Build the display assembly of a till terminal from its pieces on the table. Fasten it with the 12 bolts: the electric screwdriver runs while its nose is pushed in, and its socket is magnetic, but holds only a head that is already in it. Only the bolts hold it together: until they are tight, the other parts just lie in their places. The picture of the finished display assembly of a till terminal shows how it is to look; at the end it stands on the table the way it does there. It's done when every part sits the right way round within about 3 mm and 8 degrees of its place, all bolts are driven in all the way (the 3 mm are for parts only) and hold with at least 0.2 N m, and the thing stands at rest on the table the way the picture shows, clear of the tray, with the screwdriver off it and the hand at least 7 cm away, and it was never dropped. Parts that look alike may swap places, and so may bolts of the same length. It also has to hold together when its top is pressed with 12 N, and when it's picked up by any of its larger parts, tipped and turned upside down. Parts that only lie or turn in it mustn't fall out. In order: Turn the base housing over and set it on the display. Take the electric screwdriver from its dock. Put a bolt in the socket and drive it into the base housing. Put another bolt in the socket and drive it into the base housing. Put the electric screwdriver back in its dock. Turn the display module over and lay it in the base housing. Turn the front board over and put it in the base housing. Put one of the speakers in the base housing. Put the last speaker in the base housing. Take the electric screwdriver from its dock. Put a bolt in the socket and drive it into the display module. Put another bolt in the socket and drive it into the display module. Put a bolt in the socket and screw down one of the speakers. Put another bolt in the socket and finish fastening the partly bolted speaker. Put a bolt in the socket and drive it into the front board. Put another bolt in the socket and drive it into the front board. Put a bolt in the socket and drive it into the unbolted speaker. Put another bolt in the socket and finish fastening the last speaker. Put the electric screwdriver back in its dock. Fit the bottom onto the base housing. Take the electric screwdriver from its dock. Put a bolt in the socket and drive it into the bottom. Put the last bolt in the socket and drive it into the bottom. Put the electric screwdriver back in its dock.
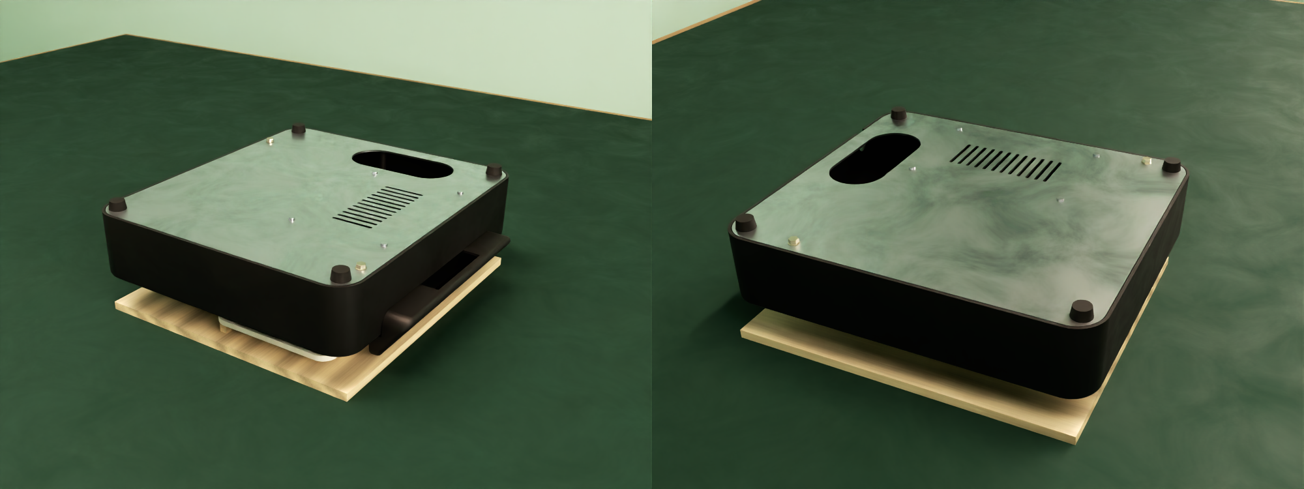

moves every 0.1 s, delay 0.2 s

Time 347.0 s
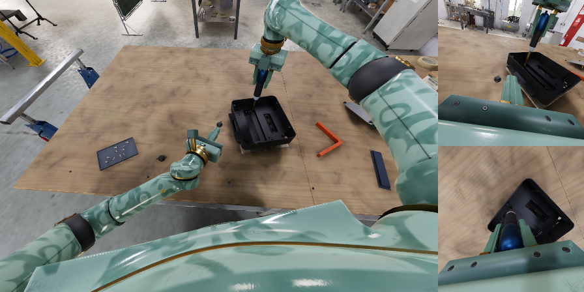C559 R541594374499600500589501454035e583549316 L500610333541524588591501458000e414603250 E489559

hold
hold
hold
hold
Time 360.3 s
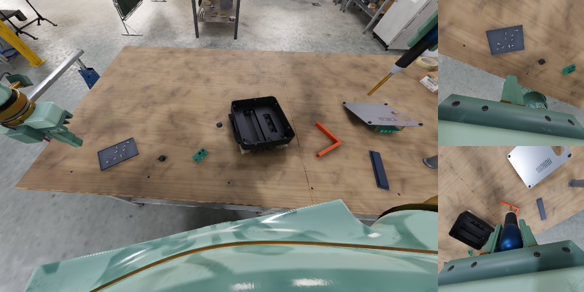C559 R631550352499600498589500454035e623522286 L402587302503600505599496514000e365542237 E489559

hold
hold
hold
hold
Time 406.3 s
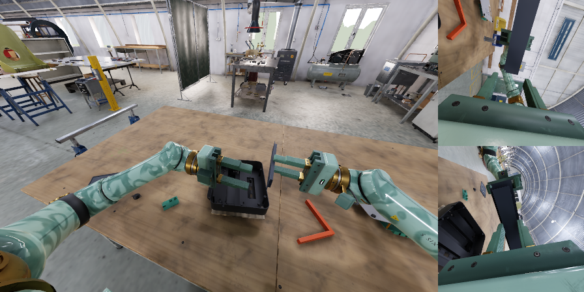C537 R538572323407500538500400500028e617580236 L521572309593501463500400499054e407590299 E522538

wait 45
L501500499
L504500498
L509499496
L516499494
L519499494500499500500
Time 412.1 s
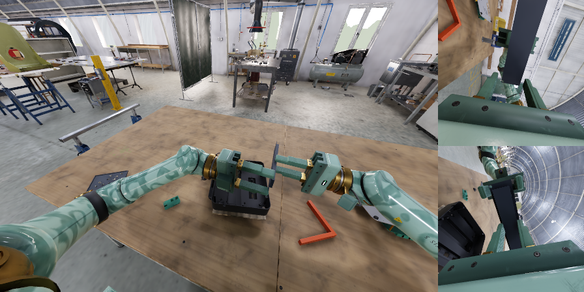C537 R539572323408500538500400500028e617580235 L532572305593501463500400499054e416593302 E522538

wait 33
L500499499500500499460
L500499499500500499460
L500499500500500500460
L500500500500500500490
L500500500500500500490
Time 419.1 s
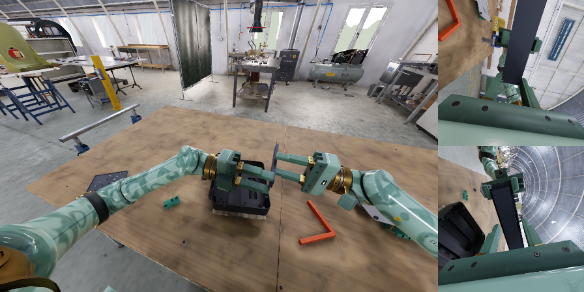C537 R539572323407500538500400500046e617580235 L532572305593500463500400499038e416593302 E522538

R509498495
R517499492e503506487 L499500500500500502500
R524500487499500498500e505504482 L498504502501500506500
R531503483498500493500e510499478 L496512505503500513500
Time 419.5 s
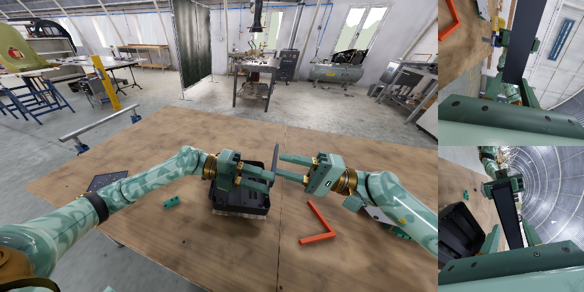C537 R541571321407500538500400500046e617581234 L532572305593500463500400499038e416593302 E522538

R536505478498499486500e516488477 L494521510506499522500
R540509473497498477500 L491530514508498533500
R544511469495498471500 L487536517509498540500
R547513466494497468500 L483539520511497543500
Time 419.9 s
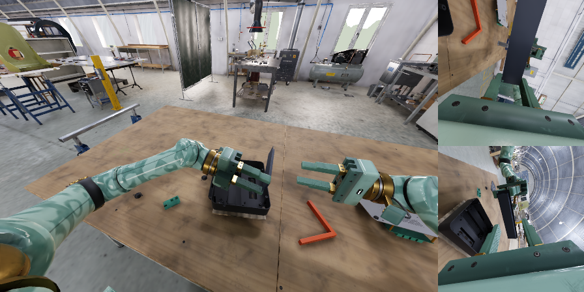C537 R555573313408514537486401503046e621579225 L530579308590525464524403494038e413585307 E522538

R549514465493496467500 L480539521512496544500
R549514464493495466500 L480538523512494544500
R548513464492495466500 L480536523513494542500
R548512464492494466500 L481535521513494540500
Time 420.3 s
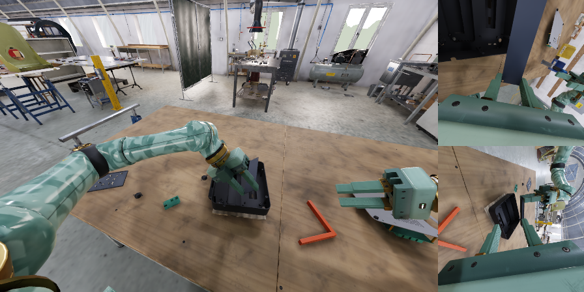C537 R575579299424557531443418510046e630563214 L523595317559577476576437484038e418566319 E522538

R548510464491493466500 L482533517512495535500
R547508464490493467500 L487530512510497526500
R545506466490493468500 L492524507506498516500
R542505469490493471500 L496516502503499508500
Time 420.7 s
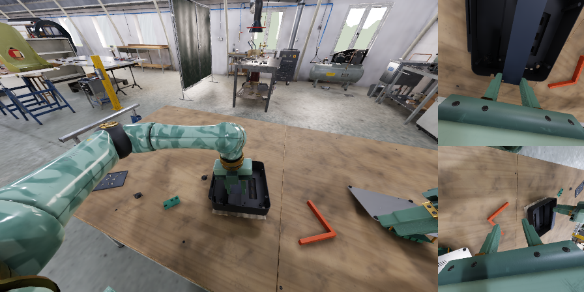C537 R595584284458589517411456511046e633552206 L515610326511599496598489485038e435555326 E522538

R536504474491494476500 L498508499
R525502482494496483500 L500503498
R515501489496498489500
hold
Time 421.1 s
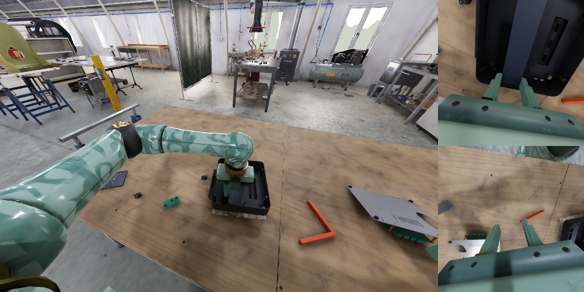C537 R611586272493600503400493506046e634547203 L513616327500600500599500486038e441554326 E522538

R502500498
hold
hold
L500499500
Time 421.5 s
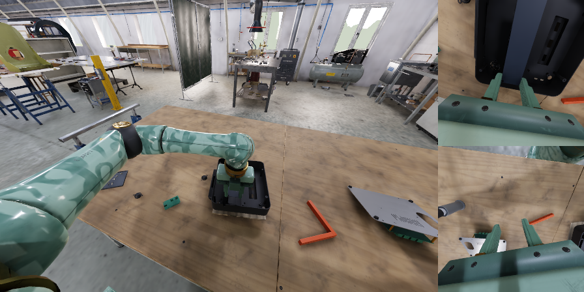C537 R614586270500600501400500505046e634547202 L514616327500600500599500486038e441555326 E522538

hold
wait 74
L500500501498500500500
L500501503496500501500
L500506506495500501500
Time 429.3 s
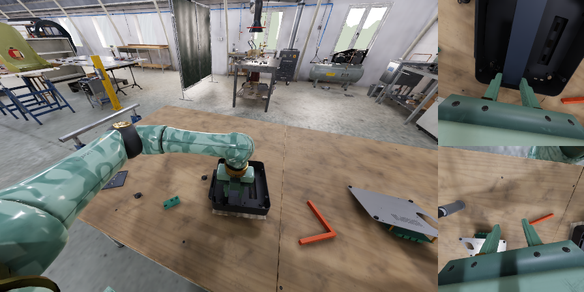C537 R614586270500600500400500504046e634547202 L514616327500600500599500486038e441555326 E522538

L501513507495500501500
L500519506496500501500
L499522504
L499518501
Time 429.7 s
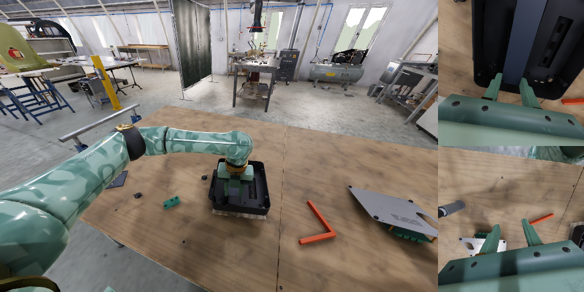C537 R614586270500600500400500504046e634547202 L514619329499600492599500486038e443557326 E522538

L500511500500500500500
L500505500
hold
hold
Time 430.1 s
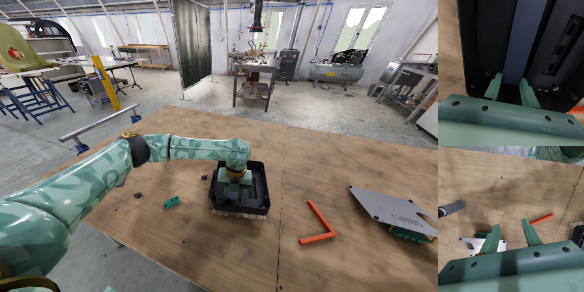C537 R614586270500600500400500504046e634547202 L514627330498600491599501486038e444562325 E522538

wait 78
L499501499
L498503499
L498504499
L499505499
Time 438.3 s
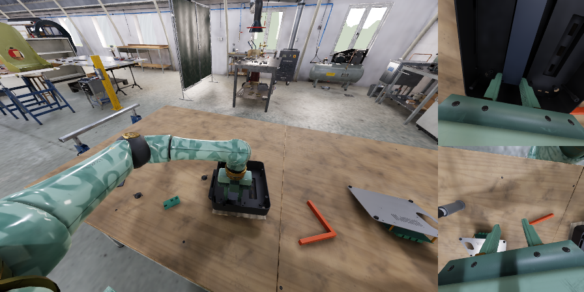C537 R614586270500600500400500504046e634547202 L514628330498600490599501486038e444562325 E522538

L500504499
L500504499
L500503499
L499502499
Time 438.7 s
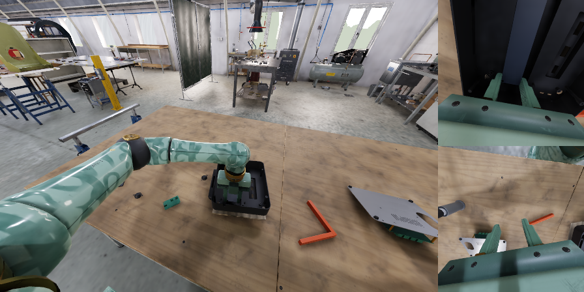C537 R614586270500600500400500504046e634547202 L513630330498600490599501486038e444563324 E522538

hold
hold
hold
hold
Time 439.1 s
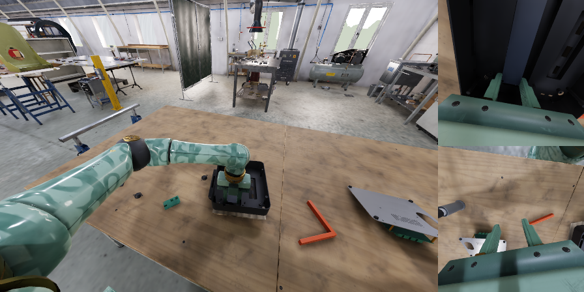C537 R614586270500600500400500504046e634547202 L513631330498600491599501486038e444564324 E522538

hold
hold
hold
L500500500500500500514
L500500500500500500504
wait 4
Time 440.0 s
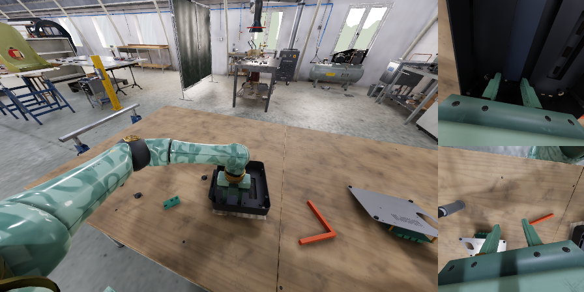C537 R614586270500600500400500504046e634547202 L513631330498600491599501486042e444564324 E522538

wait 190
L500499499500500500486
hold
hold
hold
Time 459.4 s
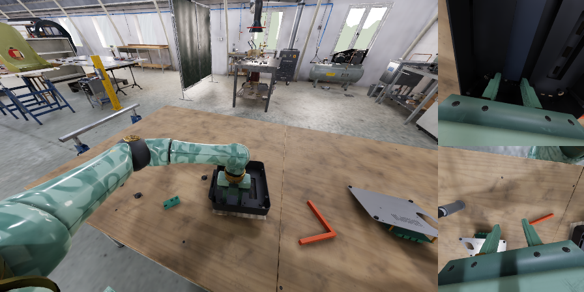C537 R614586270500600500400500504046e634547202 L513631330498600491599501486041e444564324 E522538

L500499501500500500492
L500498504
L501498508501500500493
L501498513502500499500
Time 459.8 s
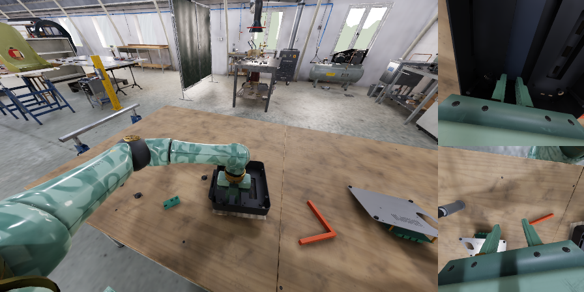C537 R614586270500600500400500504046e634547202 L513631330498600491599501486020e444564324 E522538

L501498517503500499494
L502499520503500499500
L503500522503500500495
L503500523504500500500
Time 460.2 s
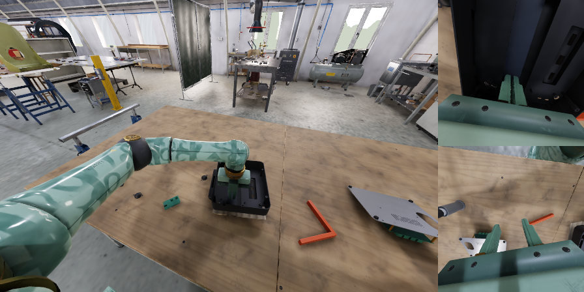C537 R614586270500600500400500504046e634547202 L514630335499600493599500486004e444564324 E522538

L502500522504500499500
L501501518503500499500
L501503513
L502505508502500500500
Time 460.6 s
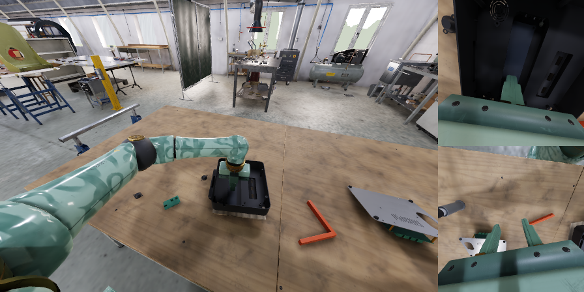C537 R614586270500600500400500504046e634547202 L515630345499600498599501486000e447564324 E522538

L501505503
L500504500
hold
hold
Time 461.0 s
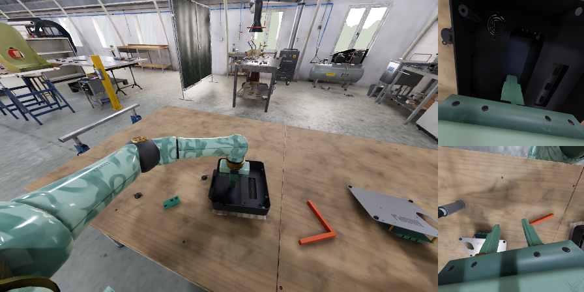C537 R614586270500600500400500504046e634547202 L516632349499600500599501486000e449565324 E522538

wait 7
L500500500
hold
L500501500
L499502500
hold
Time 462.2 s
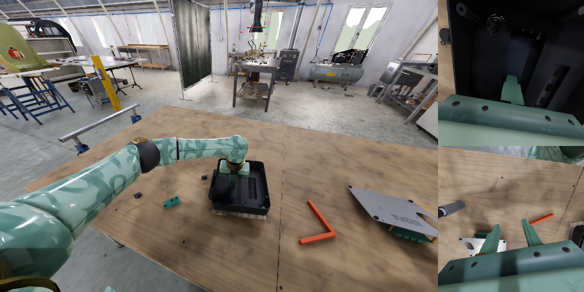C537 R614586270500600500400500504046e634547202 L516633349499600500599501486000e449565324 E522538

L500501499
hold
hold
hold
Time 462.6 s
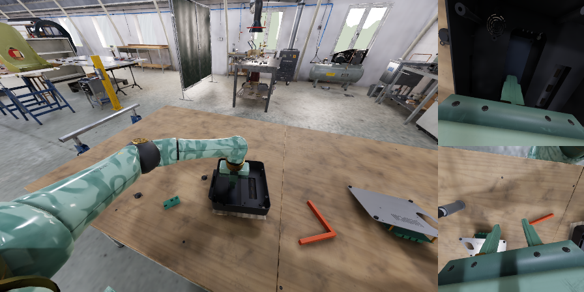C537 R614586270500600500400500504046e634547202 L516633349499600500599501486000e449566324 E522538

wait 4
Le499507497
hold
hold
hold
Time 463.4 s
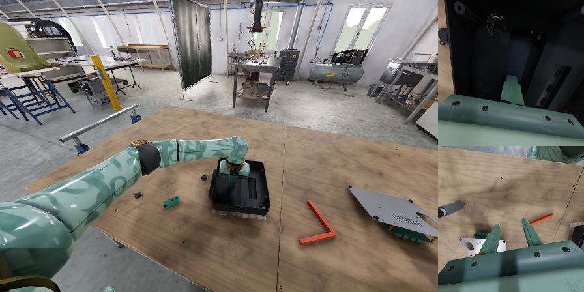C537 R614587270500600500400500504046e634547202 L516634349499600500599501486000e449567323 E522538

L500501500
hold
hold
L501501500
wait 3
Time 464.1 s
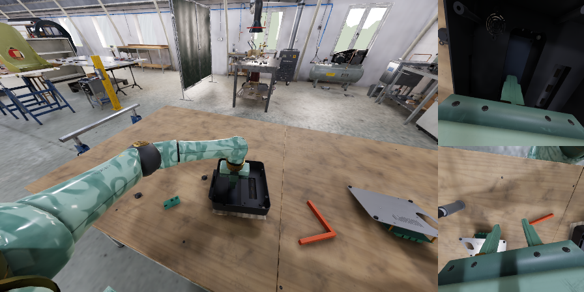C537 R614587270500600500400500504046e634547202 L516634349499600500599501486000e450568323 E522538

hold
L500501500
hold
hold
Le499506498
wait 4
